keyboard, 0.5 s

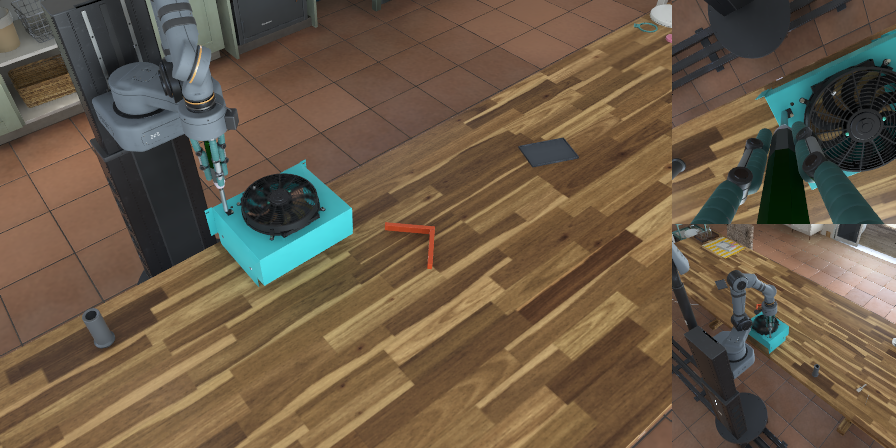R -315 945 1071, 0 100 0, 58 1 82, 28. Base. Camera 1205, -3 72 69, 100 4 0

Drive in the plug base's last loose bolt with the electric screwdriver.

> a1 w1 x26
